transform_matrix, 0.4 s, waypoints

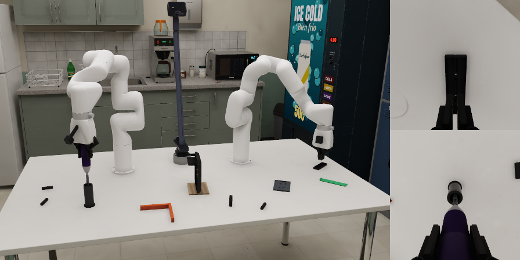R 431 -494 245, 0 0 -100, -56 -83 0, 35. L 238 730 69, 0 0 -100, 82 57 0, 5. Camera 1999 -380 785, -94 21 -28, 22 98 0
right matrix: 0.829 -0.559 0.001 0.431 -0.559 -0.829 -0.002 -0.494 0.002 0.001 -1.000 0.245; gripper: 0.035
left matrix: -0.569 0.822 0.000 0.238 0.822 0.569 0.002 0.730 0.001 0.001 -1.000 0.069; gripper: 0.005

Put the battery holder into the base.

right matrix: 0.886 -0.463 0.002 0.420 -0.463 -0.886 0.000 -0.452 0.002 0.000 -1.000 0.321; gripper: 0.000
left matrix: -0.569 0.822 0.000 0.238 0.822 0.569 0.002 0.730 0.002 0.001 -1.000 0.069; gripper: 0.008
